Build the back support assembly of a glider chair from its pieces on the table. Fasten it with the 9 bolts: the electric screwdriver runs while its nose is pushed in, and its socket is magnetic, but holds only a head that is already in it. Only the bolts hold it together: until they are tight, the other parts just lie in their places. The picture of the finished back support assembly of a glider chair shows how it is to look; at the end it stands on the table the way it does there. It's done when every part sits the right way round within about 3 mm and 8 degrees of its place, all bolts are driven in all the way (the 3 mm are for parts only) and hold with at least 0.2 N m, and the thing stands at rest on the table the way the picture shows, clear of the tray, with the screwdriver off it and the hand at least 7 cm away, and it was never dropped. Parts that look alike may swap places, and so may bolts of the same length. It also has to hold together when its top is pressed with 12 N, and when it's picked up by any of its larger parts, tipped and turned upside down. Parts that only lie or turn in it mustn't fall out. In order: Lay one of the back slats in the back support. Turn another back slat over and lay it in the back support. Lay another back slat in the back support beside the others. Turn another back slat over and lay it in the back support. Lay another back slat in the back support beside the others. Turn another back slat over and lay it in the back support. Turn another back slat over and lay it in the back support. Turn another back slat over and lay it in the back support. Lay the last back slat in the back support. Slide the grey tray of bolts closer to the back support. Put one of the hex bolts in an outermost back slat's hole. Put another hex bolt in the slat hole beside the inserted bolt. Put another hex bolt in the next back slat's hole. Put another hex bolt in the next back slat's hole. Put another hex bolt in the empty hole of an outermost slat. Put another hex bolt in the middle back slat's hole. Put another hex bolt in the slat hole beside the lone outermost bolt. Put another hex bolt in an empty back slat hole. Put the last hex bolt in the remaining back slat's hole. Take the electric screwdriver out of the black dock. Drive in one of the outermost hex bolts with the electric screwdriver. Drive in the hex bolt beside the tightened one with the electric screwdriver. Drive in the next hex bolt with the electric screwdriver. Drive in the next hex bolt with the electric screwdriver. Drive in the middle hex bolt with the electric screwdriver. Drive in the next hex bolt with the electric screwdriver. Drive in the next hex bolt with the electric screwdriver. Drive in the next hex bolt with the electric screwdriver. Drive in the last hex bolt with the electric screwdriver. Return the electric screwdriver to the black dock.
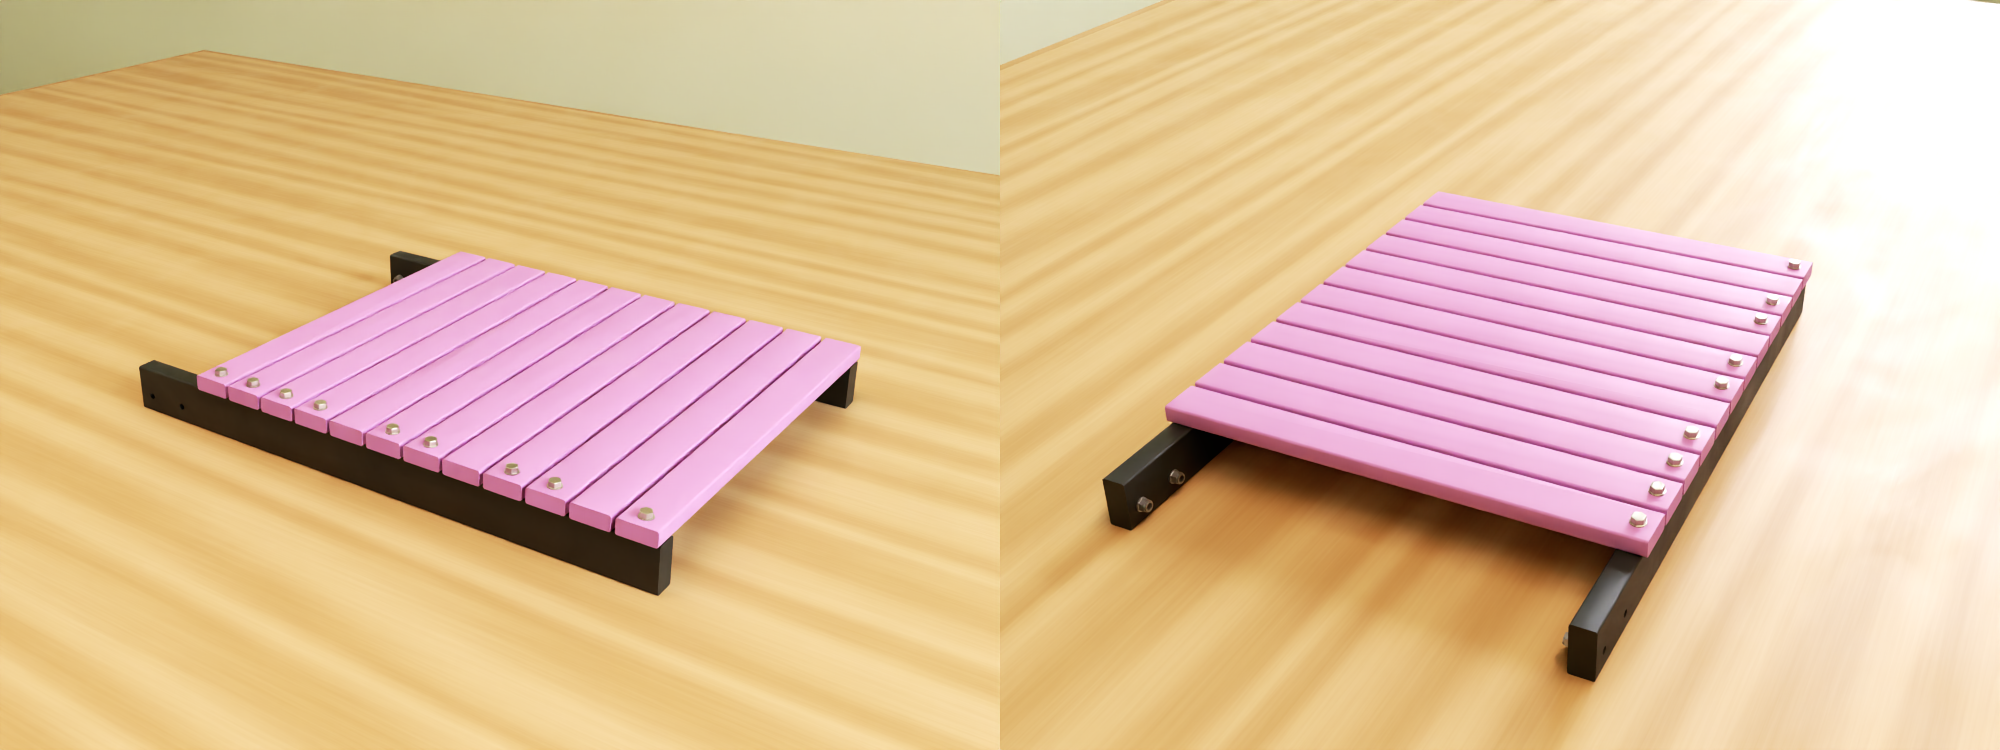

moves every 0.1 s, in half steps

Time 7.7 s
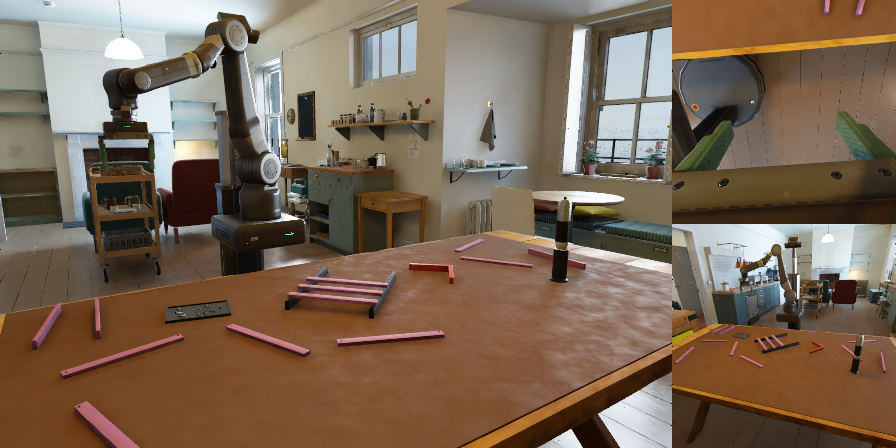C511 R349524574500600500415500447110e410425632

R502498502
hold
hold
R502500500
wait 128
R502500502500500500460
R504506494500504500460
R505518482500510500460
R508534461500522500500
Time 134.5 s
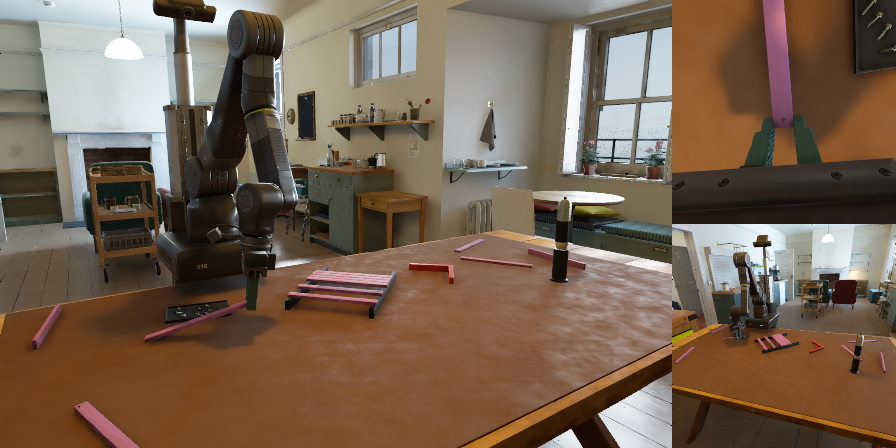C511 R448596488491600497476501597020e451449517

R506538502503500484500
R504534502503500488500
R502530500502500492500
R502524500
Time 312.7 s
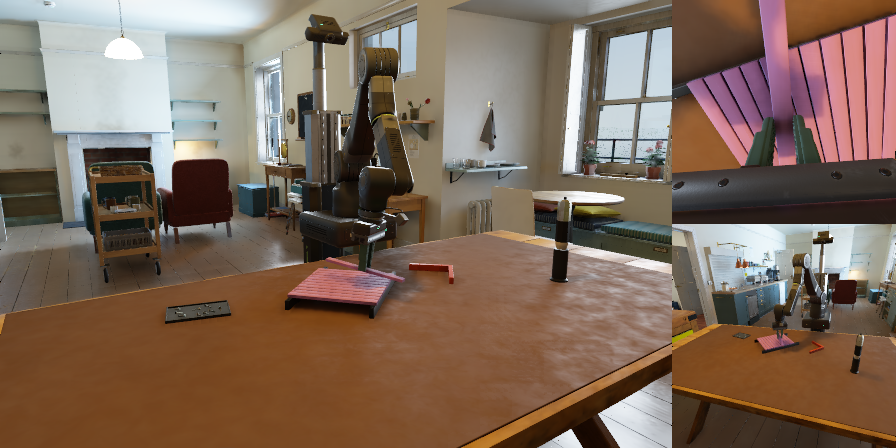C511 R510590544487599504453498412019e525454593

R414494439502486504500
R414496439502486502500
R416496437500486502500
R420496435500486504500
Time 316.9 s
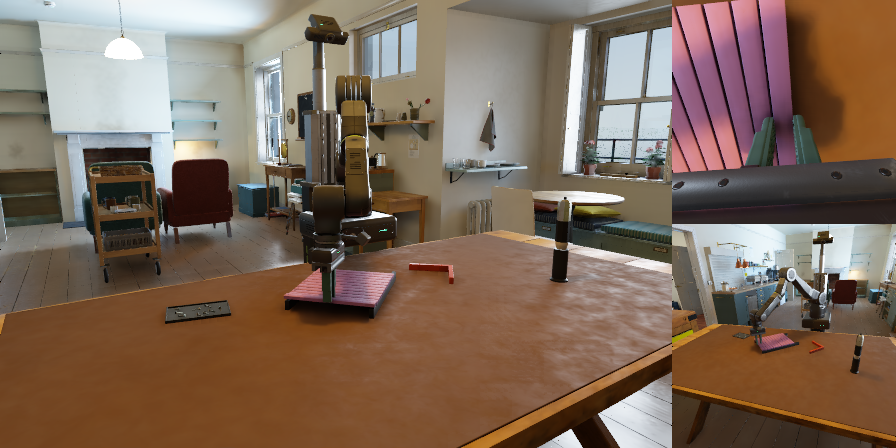C511 R490599511500600499472499404019e507474575

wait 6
R502496502500500500514
R502496502500500500507
hold
hold
hold
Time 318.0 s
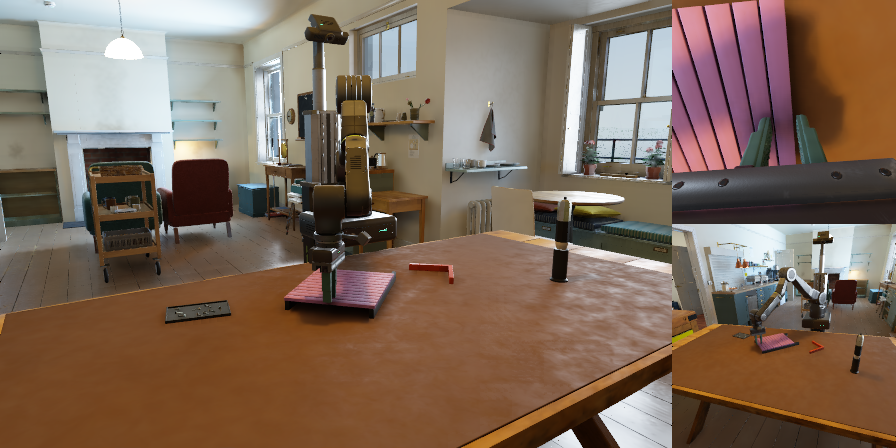C511 R490598511500600499472499404026e507474575

hold
hold
R498486502
R496472502500500500510
R494452504
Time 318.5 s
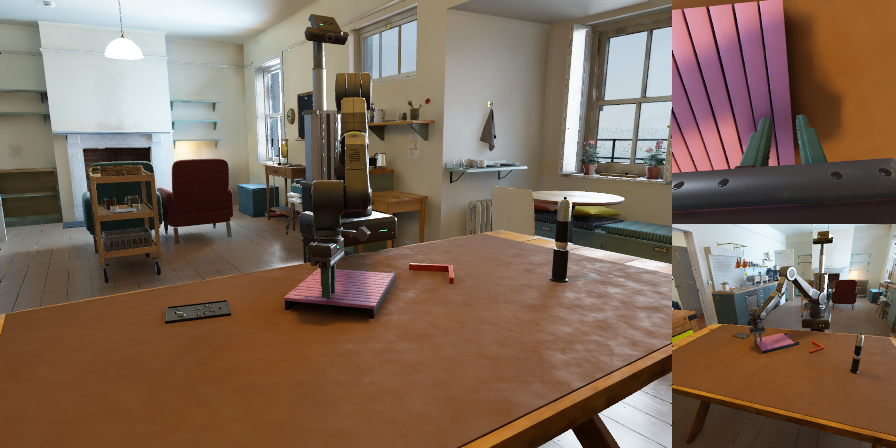C511 R489595511500600499472499404026e507473576

R490438507
R479422509
R467416512
R459420515
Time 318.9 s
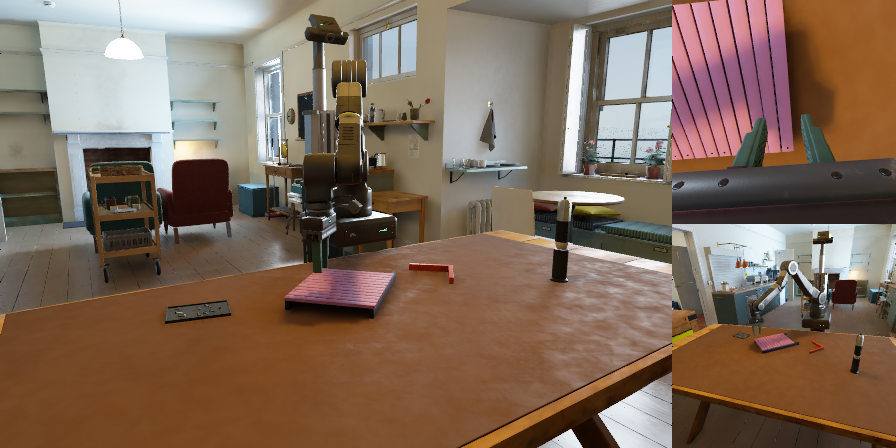C511 R484578513500600499472499404036e505464583

R455428515
R461440512
R471450512
R483462509
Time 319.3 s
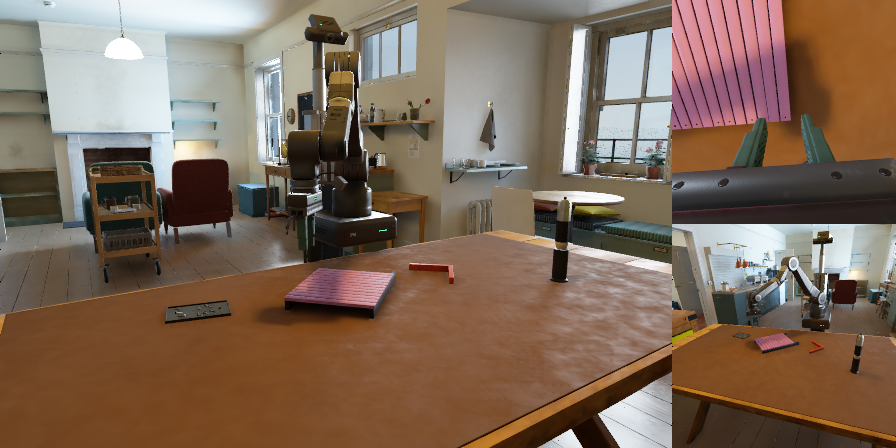C511 R476566515500600499472499404036e501457589

R491474509
R496486504
hold
hold
R500498504
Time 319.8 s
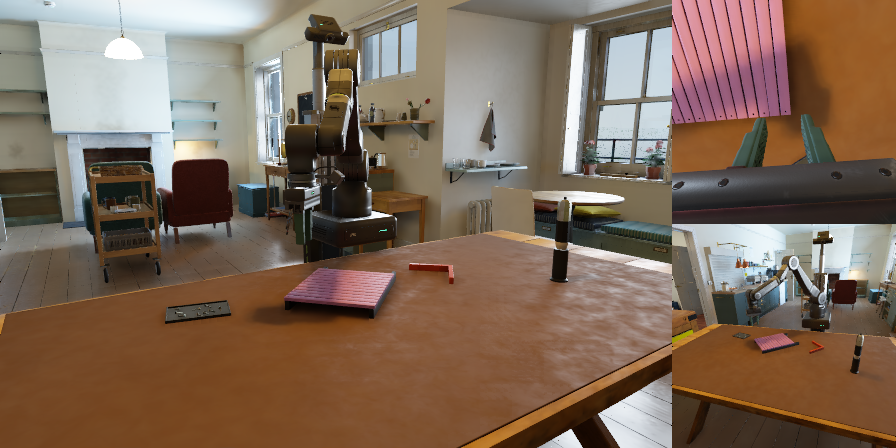C511 R475564516500600500472500404036e500455590

hold
hold
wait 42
R492500502500504502540
R480506501502508502540
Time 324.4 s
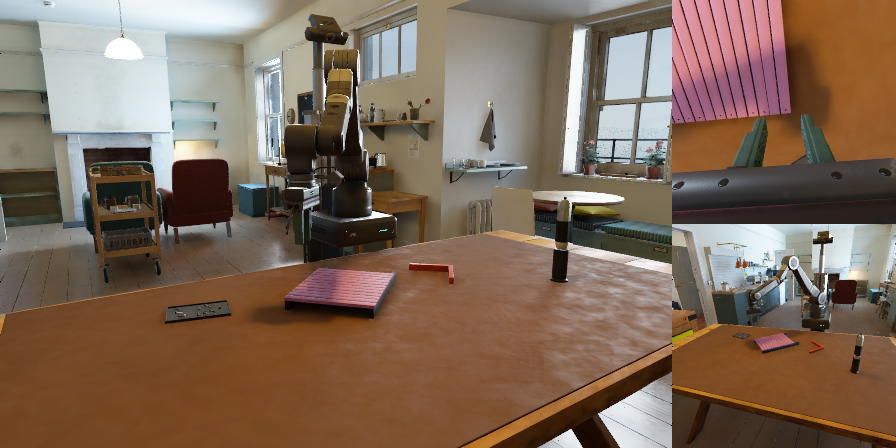C511 R474564516499600500470500405036e500455590

R458514499506516502540
R436520496508526502540
R416526497510534503540
R406532498512540505540
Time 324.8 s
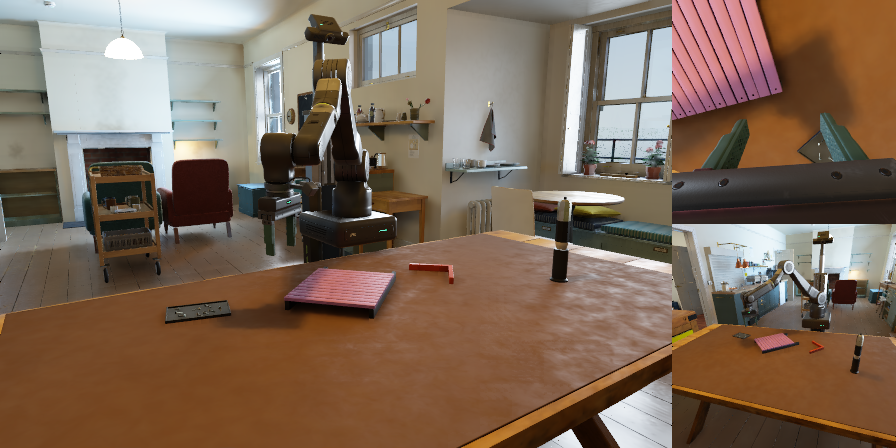C511 R459569515498600507451505413079e493462585

R400536498512544507534
R398538498511546509500
R398536498511544509500
R400534498509544509500
